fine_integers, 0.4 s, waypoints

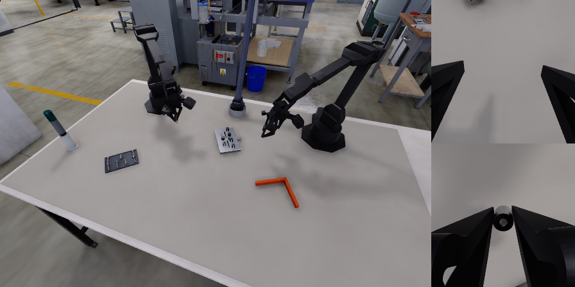R 261 -251 89, -1 -2 -100, -100 3 1, 15. L 238 192 113, 1 -31 -95, -100 0 -1, 66. Camera 967 231 738, -66 -25 -71, -34 94 -2
26104,-25084,8882,21715,-22357,101,1505,23779,19214,11280,20548,-20469,3374,6600

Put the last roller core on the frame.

21959,-15775,8635,23850,-19630,260,1056,23775,19211,11274,20549,-20469,3366,6600
